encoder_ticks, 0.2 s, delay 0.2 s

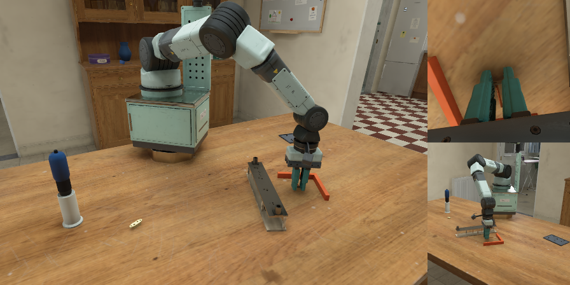R joints -47 72 40 86 -62 46 -77, 165 484 26, 2 -1 -100, 19 -98 1, 14. Camera 911 387 472, -89 -21 -40, -24 97 2
1511,2871,2509,3030,1340,2572,1177,14

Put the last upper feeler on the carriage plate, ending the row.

1362,2790,2403,3092,1257,2637,1370,0
